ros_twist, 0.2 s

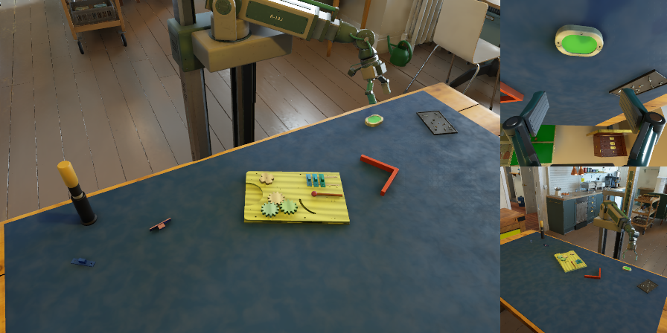R 446 437 108, 50 17 -85, -32 95 0, 89. Base. Camera 1321 -543 872, -66 32 -67, 44 90 0

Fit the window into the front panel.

twist: {linear: {x: -0.002, y: 0.007, z: 0.001}, angular: {x: 0.02, y: -0.01, z: 1.30}}
gripper: {position: 0.089}
cmd_vel: {linear: {x: 0.000, y: 0.000}, angular: {z: 0.00}}
